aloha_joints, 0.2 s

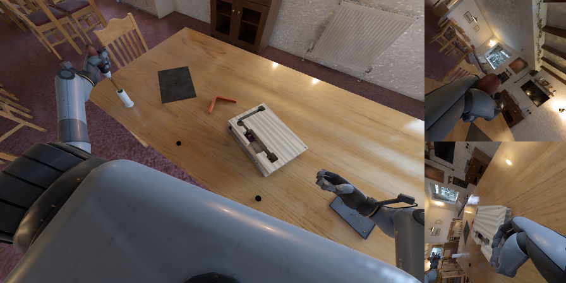R joints -28 37 17 110 113 -74 36, 365 -287 124, -8 100 5, 81 9 -58, 0, tips 18 40 108, 24 50 108, 6 44 72, -13 41 64. L joints -6 38 40 87 99 -32 29, 539 652 271, 87 -50 1, -50 -87 -1, 0, tips 38 -59 105, 24 -37 70, 6 -36 69, -12 -32 64. Torso joints 672. Base. Head 21 62. Camera 110 24 647, 44 17 -88, 36 -93 0
[-0.109, 0.665, 0.700, 1.513, 1.732, -0.563, 0.505, 0.00, 0.038, -0.059, 0.105, 0.024, -0.037, 0.070, 0.006, -0.036, 0.069, -0.012, -0.032, 0.064, -0.497, 0.639, 0.302, 1.924, 1.970, -1.283, 0.625, 0.00, 0.018, 0.040, 0.108, 0.024, 0.050, 0.108, 0.006, 0.044, 0.072, -0.013, 0.041, 0.064, 0.672, 0.000, 0.000, 0.000, 0.366, 1.086]

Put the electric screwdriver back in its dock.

[-0.085, 0.619, 0.716, 1.462, 1.763, -0.596, 0.400, 0.00, 0.037, -0.062, 0.103, 0.023, -0.044, 0.057, 0.009, -0.043, 0.058, -0.010, -0.042, 0.055, -0.497, 0.639, 0.303, 1.922, 1.971, -1.285, 0.624, 0.00, 0.018, 0.041, 0.107, 0.024, 0.049, 0.108, 0.006, 0.044, 0.072, -0.013, 0.041, 0.064, 0.672, 0.000, 0.000, 0.000, 0.366, 1.086]
